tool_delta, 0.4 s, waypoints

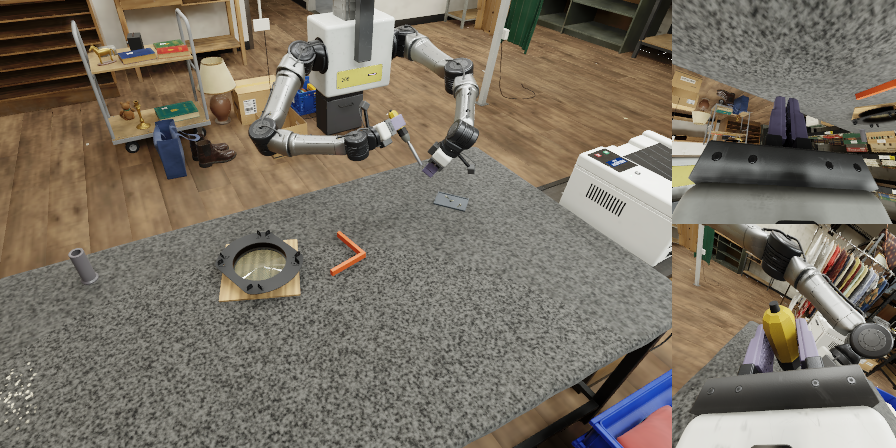R 203 646 1279, 78 -16 61, 41 -61 -68, 30. L 317 785 1205, -44 88 18, -49 -6 -87, 3. Base. Camera 942, 0 65 76, 100 0 0

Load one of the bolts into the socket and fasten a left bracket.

R500500500500500500470 L494501499500498502497 B500500500
